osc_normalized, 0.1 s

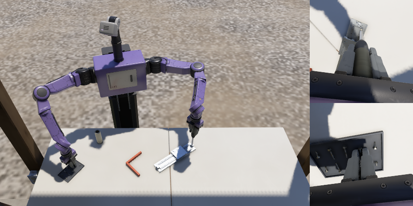R 460 -419 19, 6 6 -100, -68 73 0, 8. L 528 380 199, 0 1 -100, 85 53 0, 29. Base. Camera 1498 -99 1486, -70 16 -70, 24 97 -2

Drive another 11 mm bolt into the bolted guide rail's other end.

[0.000, 0.000, 0.000, 0.000, 0.000, 0.000, 0.81, 0.000, 0.000, 0.000, 0.000, 0.000, 0.000, 0.99, 0.000, 0.000, 0.000]
